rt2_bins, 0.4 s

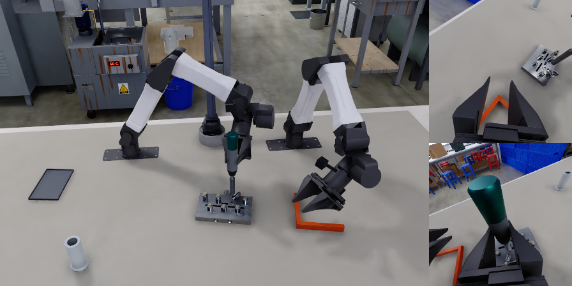R 369 30 186, 87 -28 -41, -31 -95 -1, 31. L 481 201 110, 29 -71 -64, -93 -37 -2, 40. Camera 1211 -80 847, -81 6 -58, 8 100 -1

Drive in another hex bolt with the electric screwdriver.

0 128 129 126 128 128 128 185 128 128 128 128 128 128 117
